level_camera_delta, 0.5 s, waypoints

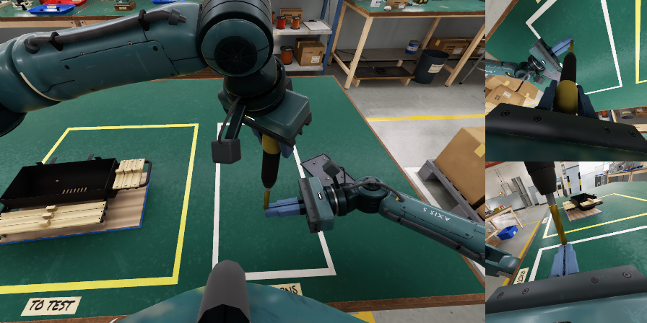R 60 438 285, -98 21 -5, -5 1 100, 1. L 54 252 292, 29 90 32, -75 1 66, 35. Base. Camera 516, 0 71 71, 100 0 0

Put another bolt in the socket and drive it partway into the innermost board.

R500499500500500500499 L503500498500543500465 B500500500
